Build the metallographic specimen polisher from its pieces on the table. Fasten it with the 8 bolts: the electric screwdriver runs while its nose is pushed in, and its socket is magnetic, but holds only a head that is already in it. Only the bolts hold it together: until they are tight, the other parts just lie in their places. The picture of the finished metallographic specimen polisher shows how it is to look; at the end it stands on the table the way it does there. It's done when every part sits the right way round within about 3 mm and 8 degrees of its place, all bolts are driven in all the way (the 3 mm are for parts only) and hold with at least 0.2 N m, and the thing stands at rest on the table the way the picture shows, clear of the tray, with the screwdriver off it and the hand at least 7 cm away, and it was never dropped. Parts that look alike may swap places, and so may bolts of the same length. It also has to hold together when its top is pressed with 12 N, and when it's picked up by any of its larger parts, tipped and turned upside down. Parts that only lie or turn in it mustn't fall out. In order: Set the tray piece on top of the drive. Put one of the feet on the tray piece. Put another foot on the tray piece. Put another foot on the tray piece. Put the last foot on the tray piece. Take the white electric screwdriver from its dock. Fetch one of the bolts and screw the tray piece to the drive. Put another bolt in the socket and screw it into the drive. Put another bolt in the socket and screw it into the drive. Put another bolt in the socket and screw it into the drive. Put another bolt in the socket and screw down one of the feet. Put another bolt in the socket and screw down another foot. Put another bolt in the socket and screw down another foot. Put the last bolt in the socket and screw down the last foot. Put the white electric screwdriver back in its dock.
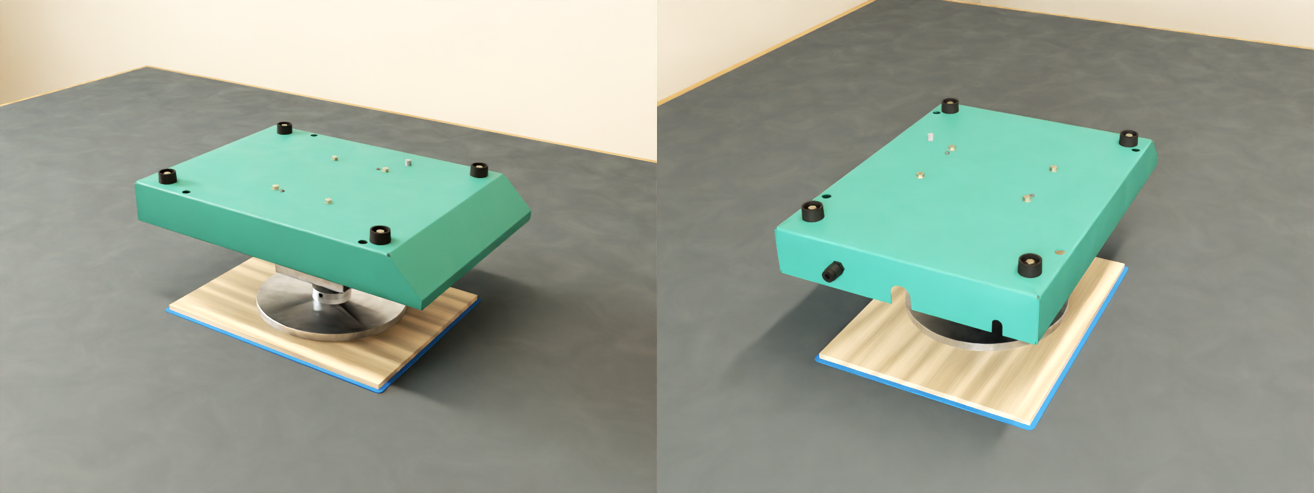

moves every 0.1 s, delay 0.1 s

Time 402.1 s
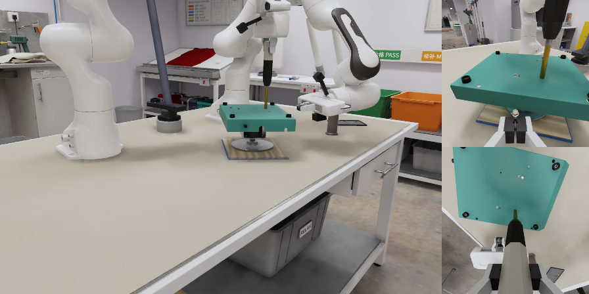C516 R539508557504600501471500596028e424424531 L565552550405514472472500596002e563453620

hold
hold
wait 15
R499504500
R498499500
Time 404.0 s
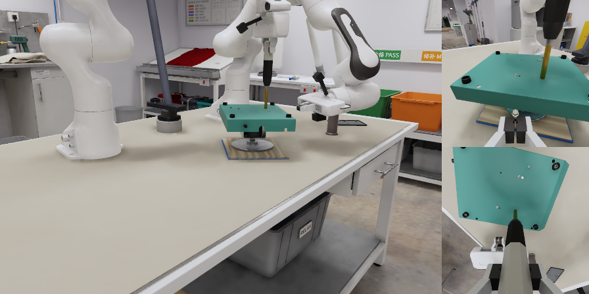C516 R539508557504600501471500596028e424424531 L565552550405514472472500596002e563453620

R498492500
R499482500
R501473499
R513472497
